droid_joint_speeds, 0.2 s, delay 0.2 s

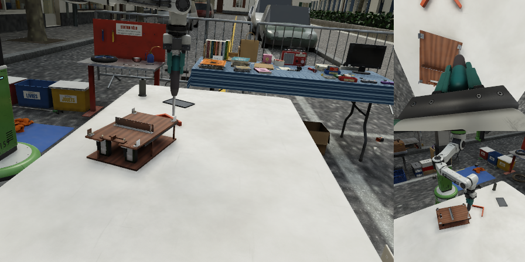R joints 61 82 -93 79 -98 86 -84, 842 -177 1041, 0 0 -100, 98 21 0, 32. Torso joints 549. Base. Camera 1051 -1332 1266, -9 93 -36, 99 13 7

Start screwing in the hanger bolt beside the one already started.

[0.00, 0.00, 0.00, 0.00, 0.00, 0.00, 0.00, 1.00, 0.000, 0.000, 0.000, 0.00]
